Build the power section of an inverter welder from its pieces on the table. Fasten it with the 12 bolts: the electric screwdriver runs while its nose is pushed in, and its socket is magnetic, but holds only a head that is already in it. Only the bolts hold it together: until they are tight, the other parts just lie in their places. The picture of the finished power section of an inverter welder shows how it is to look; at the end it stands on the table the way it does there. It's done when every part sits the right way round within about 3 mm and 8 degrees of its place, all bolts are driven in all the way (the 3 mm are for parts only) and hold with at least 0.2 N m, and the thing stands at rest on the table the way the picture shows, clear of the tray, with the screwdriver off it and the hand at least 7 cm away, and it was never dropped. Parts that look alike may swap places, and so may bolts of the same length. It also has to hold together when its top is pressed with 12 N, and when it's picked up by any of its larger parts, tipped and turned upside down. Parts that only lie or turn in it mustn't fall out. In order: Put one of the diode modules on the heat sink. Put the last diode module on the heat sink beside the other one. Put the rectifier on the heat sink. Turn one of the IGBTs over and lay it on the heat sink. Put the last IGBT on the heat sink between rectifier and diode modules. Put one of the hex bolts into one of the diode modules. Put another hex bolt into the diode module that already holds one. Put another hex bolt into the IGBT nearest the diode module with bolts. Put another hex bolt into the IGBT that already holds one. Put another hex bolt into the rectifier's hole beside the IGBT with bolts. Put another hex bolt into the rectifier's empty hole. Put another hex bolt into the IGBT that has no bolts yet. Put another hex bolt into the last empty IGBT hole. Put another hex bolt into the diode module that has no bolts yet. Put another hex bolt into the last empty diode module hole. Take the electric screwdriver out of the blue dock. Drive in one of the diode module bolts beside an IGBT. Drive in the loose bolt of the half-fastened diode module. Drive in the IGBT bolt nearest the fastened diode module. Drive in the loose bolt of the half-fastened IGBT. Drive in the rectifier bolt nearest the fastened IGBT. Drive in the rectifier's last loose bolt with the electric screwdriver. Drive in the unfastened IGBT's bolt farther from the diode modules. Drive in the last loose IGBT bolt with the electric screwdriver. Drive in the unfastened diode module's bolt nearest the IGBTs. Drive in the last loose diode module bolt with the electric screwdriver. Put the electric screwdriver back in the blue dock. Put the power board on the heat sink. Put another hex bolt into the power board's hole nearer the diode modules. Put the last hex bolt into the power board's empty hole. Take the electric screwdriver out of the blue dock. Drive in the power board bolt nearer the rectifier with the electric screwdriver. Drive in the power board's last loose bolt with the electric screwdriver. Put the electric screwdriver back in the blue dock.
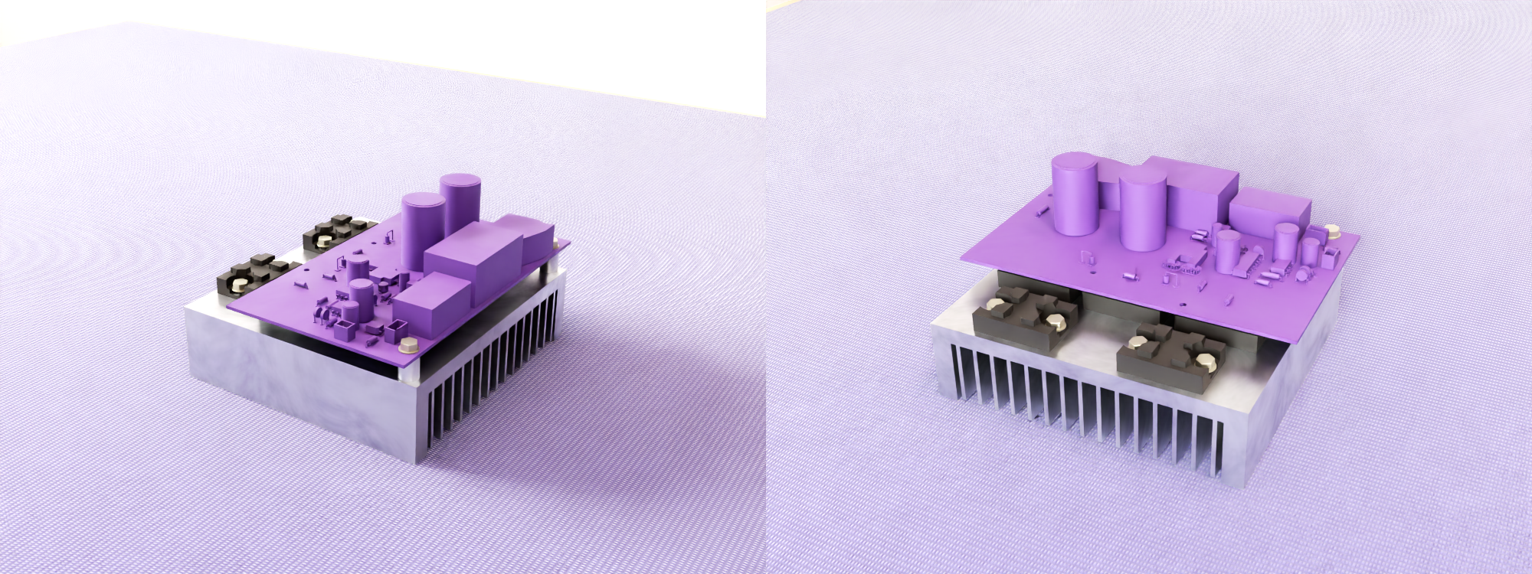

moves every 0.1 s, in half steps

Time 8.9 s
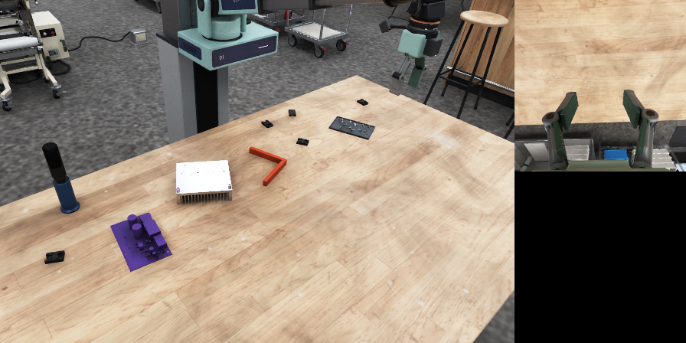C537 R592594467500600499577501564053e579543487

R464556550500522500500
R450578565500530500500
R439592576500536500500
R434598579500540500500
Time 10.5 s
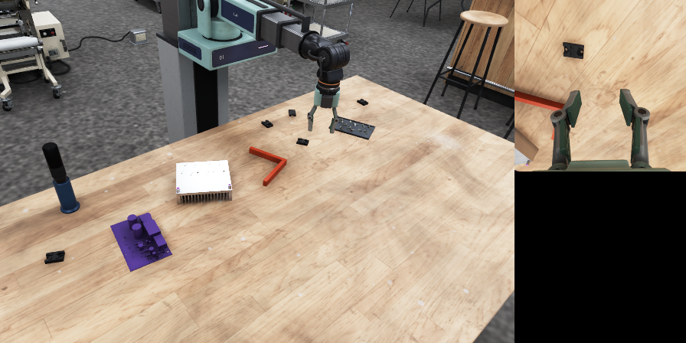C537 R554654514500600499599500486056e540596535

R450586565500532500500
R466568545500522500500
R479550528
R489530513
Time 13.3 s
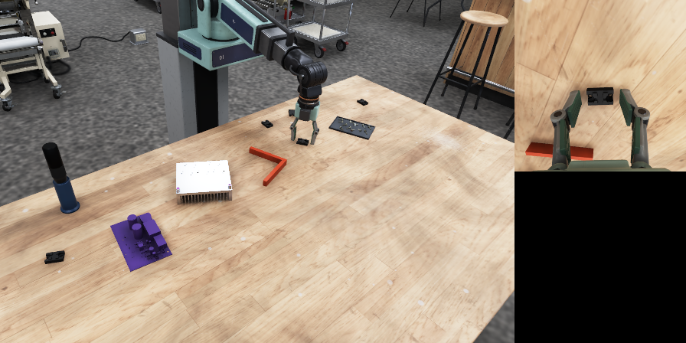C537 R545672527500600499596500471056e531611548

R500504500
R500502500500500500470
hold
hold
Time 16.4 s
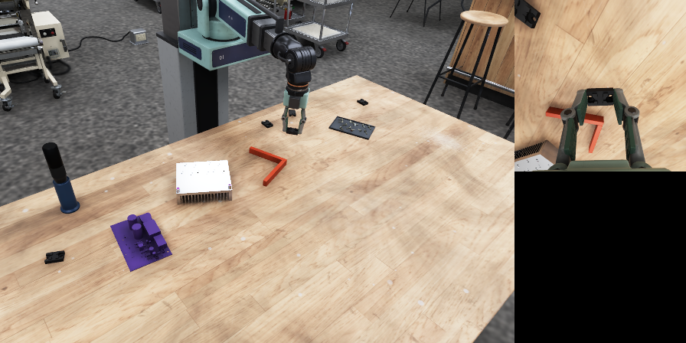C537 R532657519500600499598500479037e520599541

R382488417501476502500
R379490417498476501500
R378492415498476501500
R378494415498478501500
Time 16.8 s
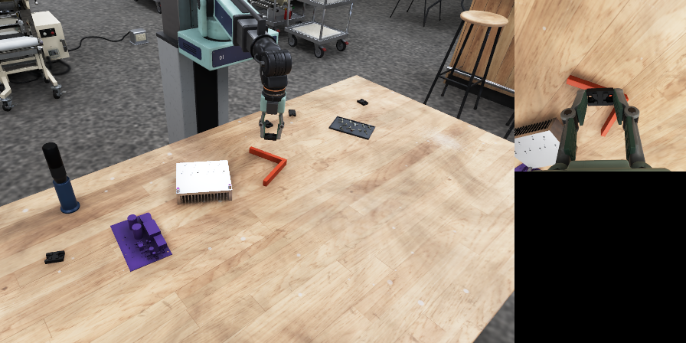C537 R514656506500600499600500492037e505598529

R379494417498478501500
R382494417499478503500
R387492417501476502500
R388492416501476502500
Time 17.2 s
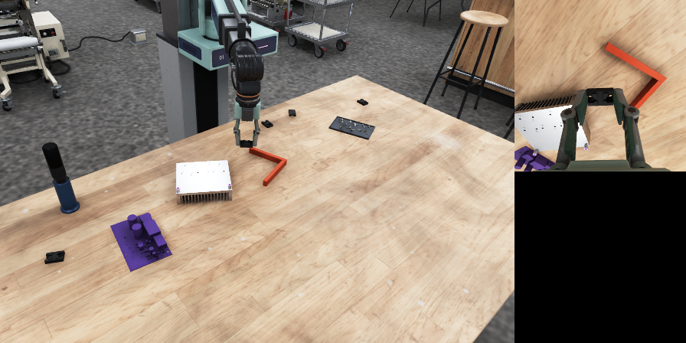C537 R495655492500600499600500504037e490597517

R393492420500478500500
R402498429498480501500
R422506443498484501500
R447516463
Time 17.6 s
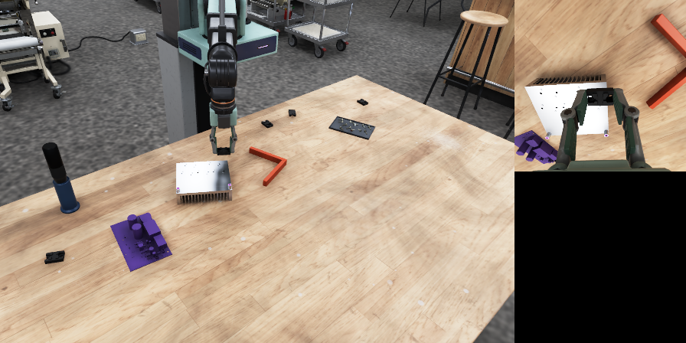C537 R481654482500600500599500515037e478597505

R470520480
R486516492
hold
hold
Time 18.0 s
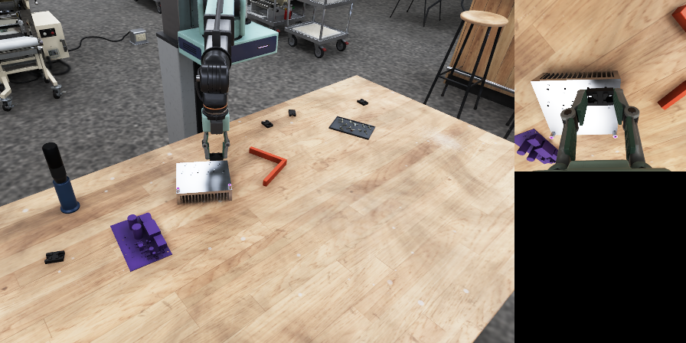C537 R476656478499600499598501518037e475599503

hold
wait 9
R497508499
R495516498
R492522498501500497500
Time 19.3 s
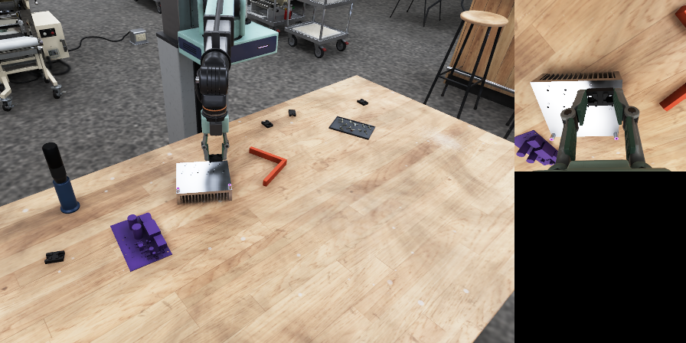C537 R475658478499600499598501518037e474600503

R492522498
R495516498
R497510499
hold
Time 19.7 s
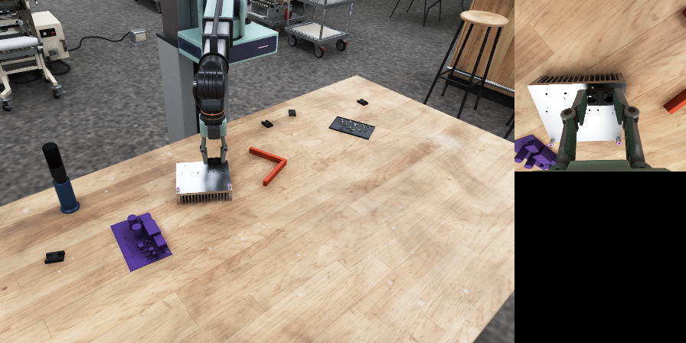C537 R474660478501600499598500518037e473602502

hold
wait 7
R500504500499500503500
R501506502
R501506502
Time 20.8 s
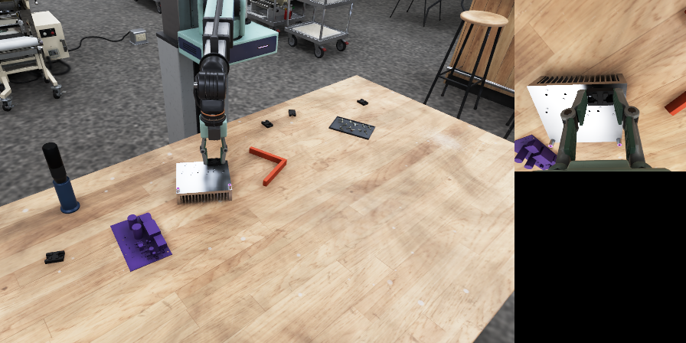C537 R474661478499600499598501518037e473603503

R501506502
R500506500
R500508500
R500510500
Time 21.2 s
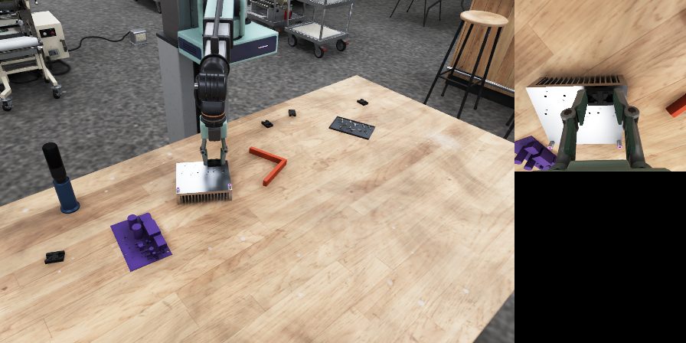C537 R474662478499600499598501518037e473603503

R500510500
R502510499
R500500500
hold
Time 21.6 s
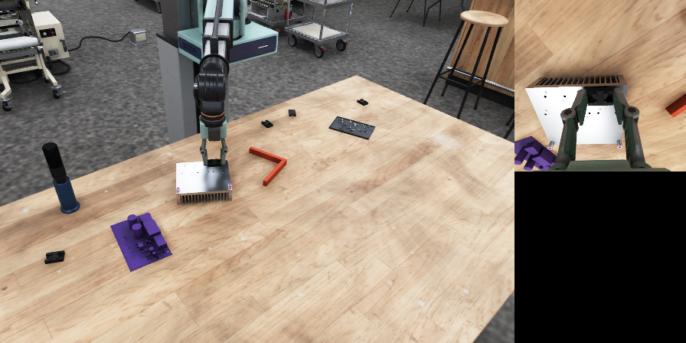C537 R474662478500600499598500518037e473604503

hold
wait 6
R500502500500500500515
R500502500500500500505
hold
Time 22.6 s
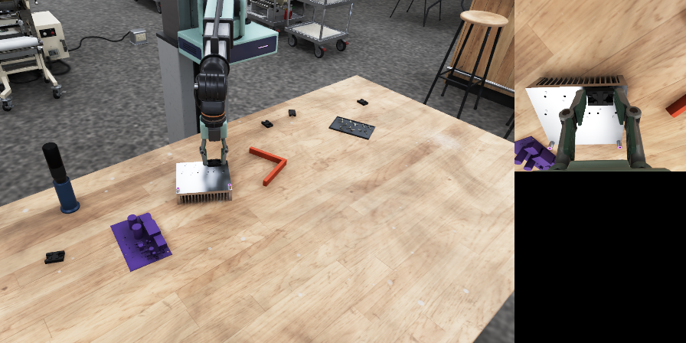C537 R474662478499600499598501518041e473604503

R499500498
hold
hold
hold
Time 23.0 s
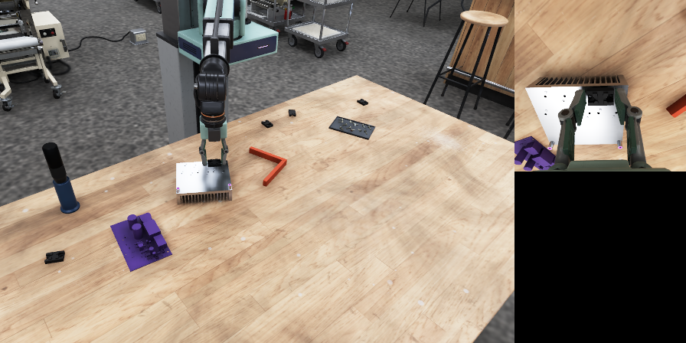C537 R474662478499600499598501518043e473604503

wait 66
R500492500
R503480501500500500513
R512464509500502500500
R526452522500506500500
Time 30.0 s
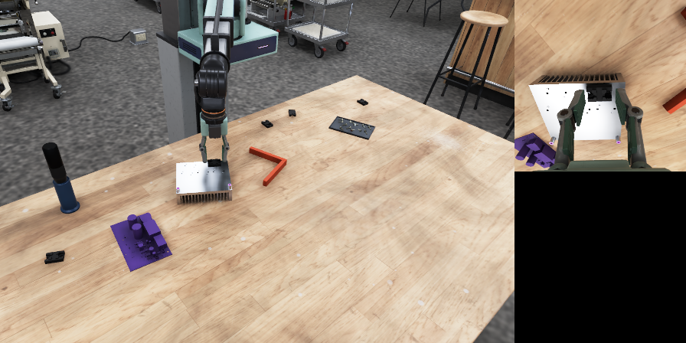C537 R475659478499600499598501517054e474601503

R548454544500512500500
R570466566500518500500
R588482586500522500500
R598494596500524500500
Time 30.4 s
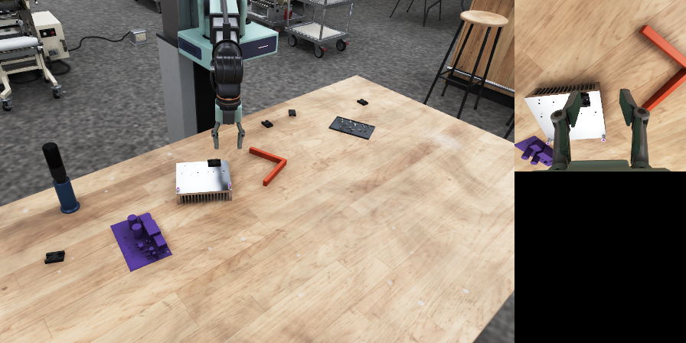C537 R484654487499600499600501510056e481596512

R604500602500524500500
R606502603499524498500
R609502604501524497500
R610500601501526497500
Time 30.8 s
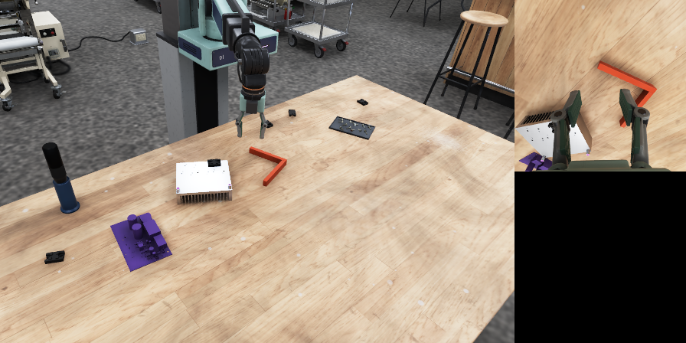C537 R500654503499600498600501496056e495596528

R611500598502526499500
R612500597502526499500
R611500596502524499500
R607500596502524499500
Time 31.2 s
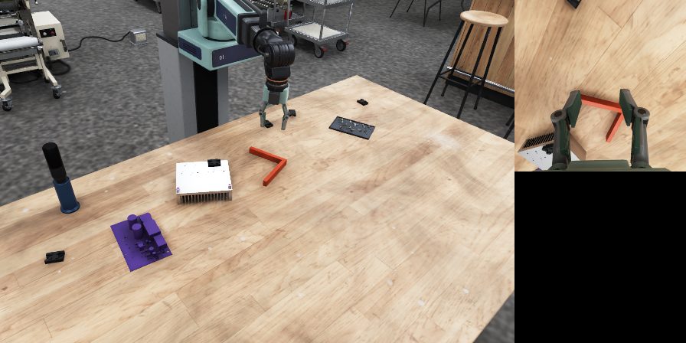C537 R520654520499600499598501481056e509596542

R604498599502524499500
R604498602499526498500
R607496605499526498500
R610494605499526498500
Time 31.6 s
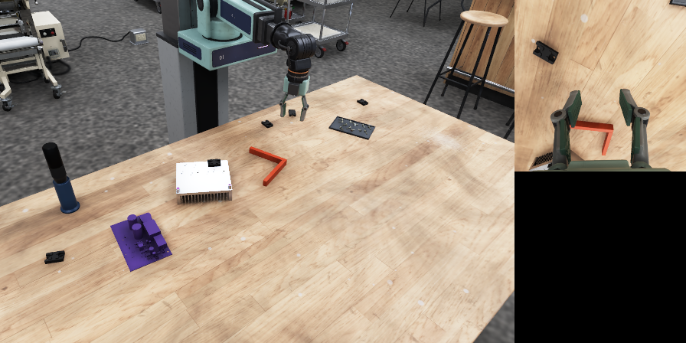C537 R537653536499600498594500467056e522596556

R609496604502526499500
R608498602502526499500
R607500600502524499500
R608502598501524497500
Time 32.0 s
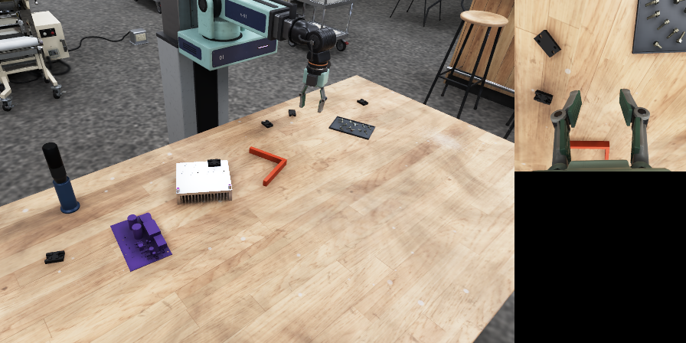C537 R551653550499600498590500456056e535596569

R610502601501524497500
R612502604501526497500
R613502606502526499500
R613504606502526499500
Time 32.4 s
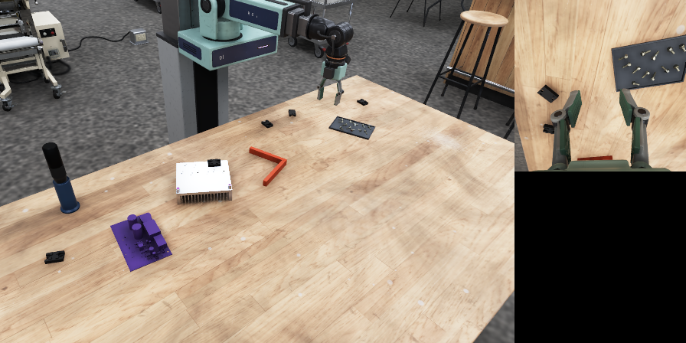C537 R571653568499600498582499442056e549596582

R611502603502524499500
R610500601502524499500
R609498599502526499500
R612496600502526499500
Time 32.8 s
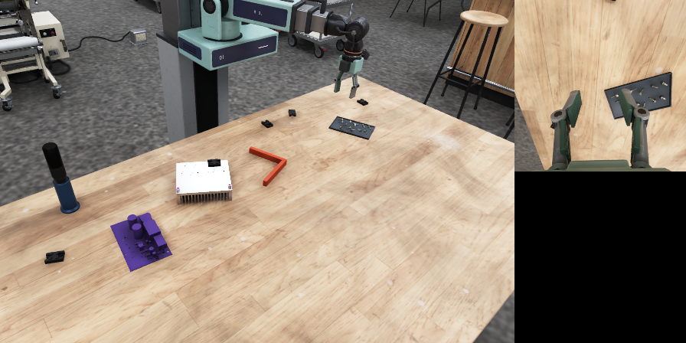C537 R588653584499600498573499431056e564596594

R613498602501526497500
R614498603501524497500
R602512594501522497500
R587528582502520499500
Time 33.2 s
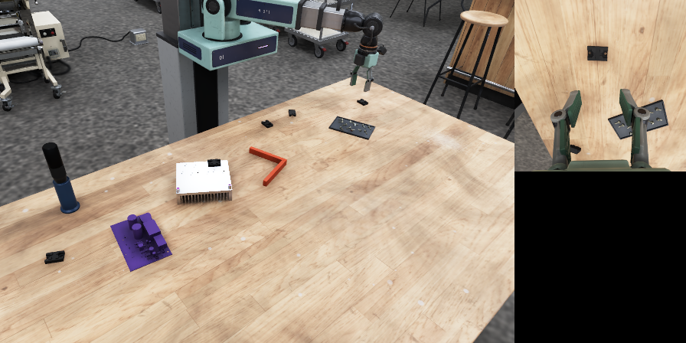C537 R603653598500600498564499423056e580596607

R564552556502516499500
R543568535
R521568518
R509558508500502500500
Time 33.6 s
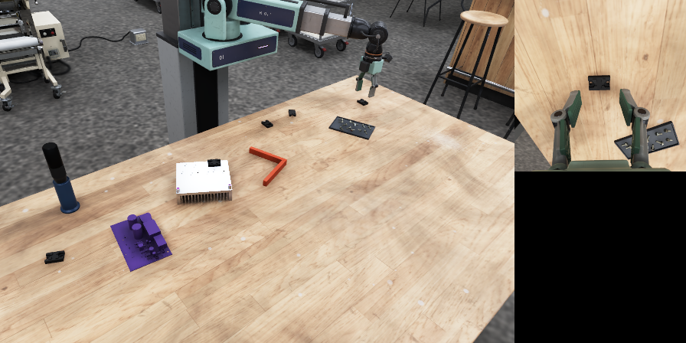C537 R612664606500600499559499419056e588604612

R502538503
hold
R500508500
hold
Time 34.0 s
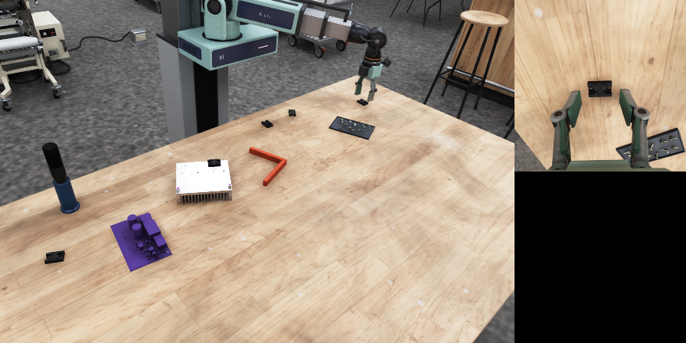C537 R612667606500600499558499419056e589608613

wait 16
R500504500
R498514501
R498524501
R498530501
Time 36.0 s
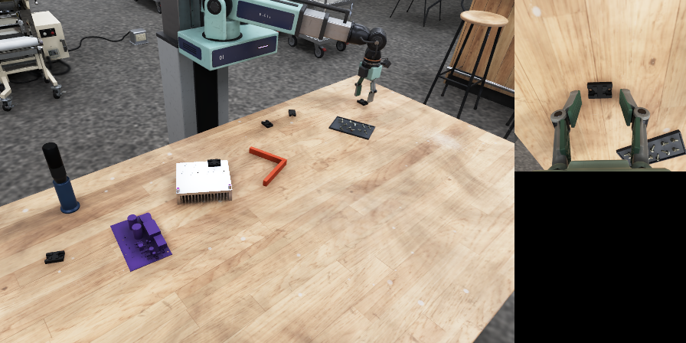C537 R612668606500600499558499419056e588609613

R498528501
hold
hold
hold
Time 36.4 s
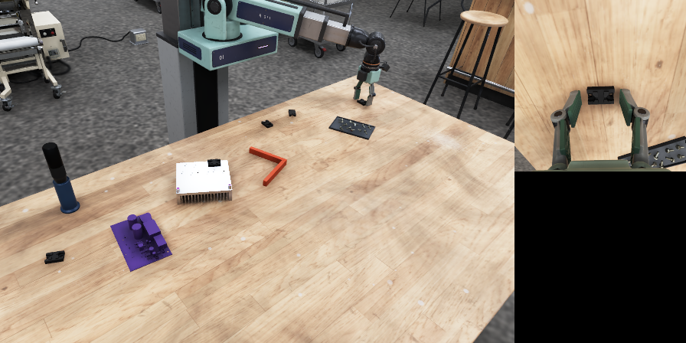C537 R612672606500600499559499419056e588612613

R500502500500500500470
hold
hold
hold
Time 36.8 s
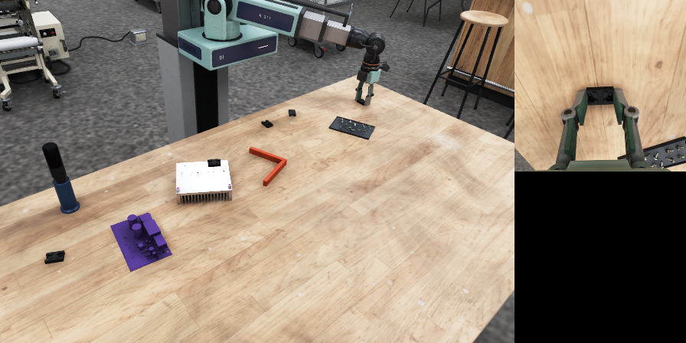C537 R612672606500600498558499419037e588612613

hold
hold
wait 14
R500498500
R500488500
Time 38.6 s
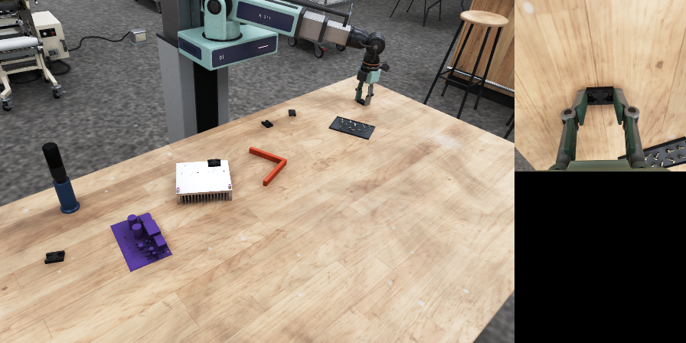C537 R612672606500600499559499419037e588612613

R500472500
R500448500
R498428497
R489416488500498500500
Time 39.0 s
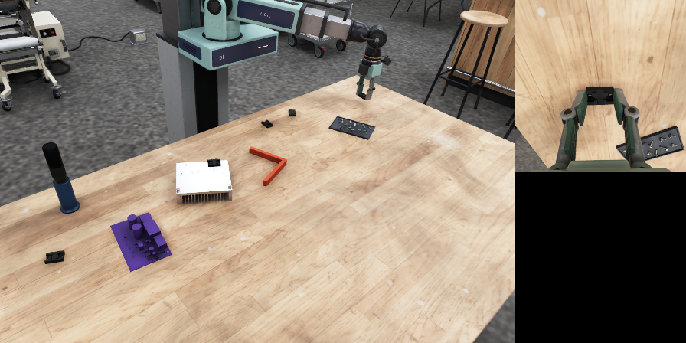C537 R612666606500600499558499419037e588606613

R475418473500494500500
R452436451500488500500
R430458434500484500500
R415478415500480500500
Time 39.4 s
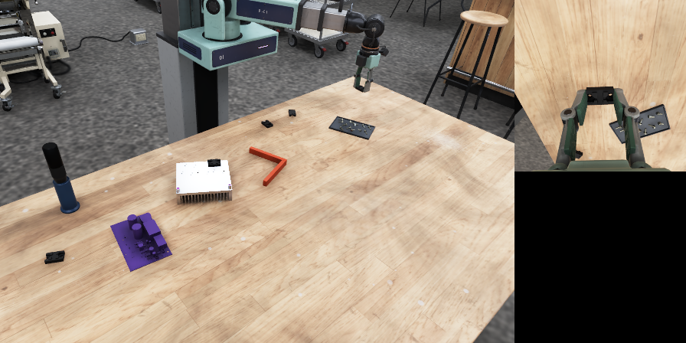C537 R604654598500600499563499423037e582597608

R406490406500478500500
R402496399500476500500
R398498397498476501500
R394498394498476501500
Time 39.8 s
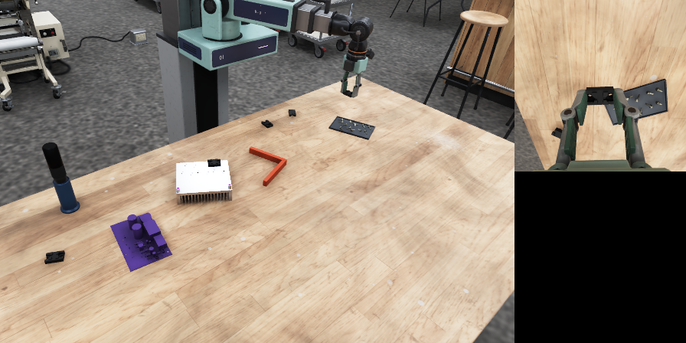C537 R589653583501600499573499431037e568596595

R393498393498476501500
R395496392498474501500
R396496393498474501500
R397498395498476501500
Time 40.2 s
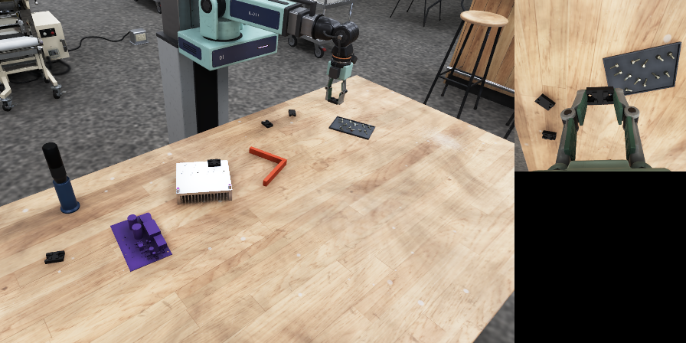C537 R572653566501600499582499442037e554596582

R398500397498476501500
R398502397498476501500
R398504397498476501500
R398502397498476501500
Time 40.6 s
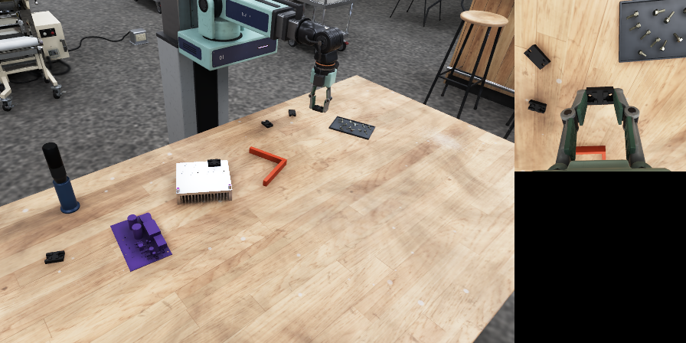C537 R556653549501600499588499453037e540596569

R399500399498476501500
R399500399498474501500
R401500398498474501500
R398500397498476501500
